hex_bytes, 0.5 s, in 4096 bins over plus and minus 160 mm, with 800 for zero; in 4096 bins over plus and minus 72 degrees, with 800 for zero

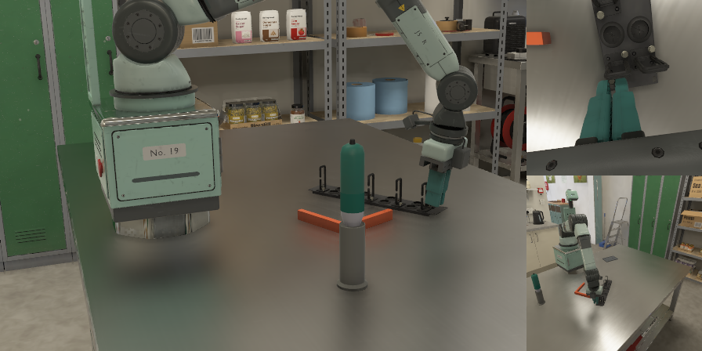R 323 410 1313, -11 99 12, 64 -2 77, 6. Camera 449, -1 26 97, 100 3 0

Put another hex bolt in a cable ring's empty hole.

8127F9855800800800FFF
